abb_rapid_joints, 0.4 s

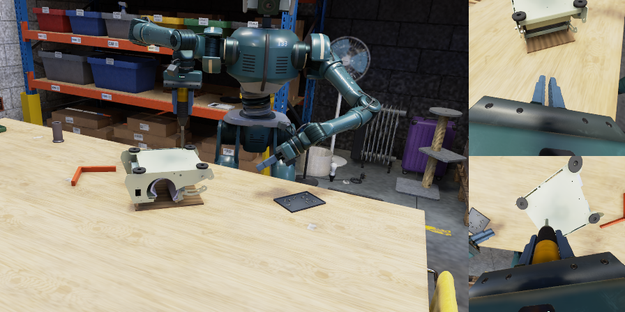R joints 109 50 -106 91 -78 89 40, 499 -276 286, 0 0 -100, -1 -100 0, 35. L joints 54 31 -75 86 -78 42 -73, 483 -18 103, 6 -81 -58, -97 10 -24, 8. Torso joints 415. Base. Camera 1680 -133 579, -94 2 -35, 0 100 6
T_ROB_R: MoveAbsJ [109.2,49.7,-105.7,91.2,-77.8,88.5,40.1], vmax, fine, tool0;
T_ROB_R: g_MoveTo 34.7;
T_ROB_L: MoveAbsJ [53.6,31.3,-74.8,85.5,-77.5,41.6,-73.0], vmax, fine, tool0;
T_ROB_L: g_MoveTo 8.3;
Set_torso [415.1];
Set_base [0.0,0.0,0.0];

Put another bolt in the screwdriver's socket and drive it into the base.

T_ROB_R: MoveAbsJ [107.5,54.8,-105.9,81.1,-80.1,89.7,25.3], vmax, fine, tool0;
T_ROB_R: g_MoveTo 0.1;
T_ROB_L: MoveAbsJ [65.2,30.8,-84.9,80.0,-88.6,55.3,-80.4], vmax, fine, tool0;
T_ROB_L: g_MoveTo 9.1;
Set_torso [415.9];
